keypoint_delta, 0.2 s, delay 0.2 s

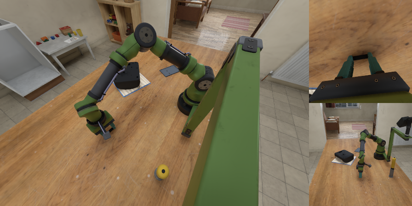R -238 515 200, -3 100 3, -65 0 -76, 44. Camera 537, 0 81 59, 100 0 0

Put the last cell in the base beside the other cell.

R499480508501499496506500504
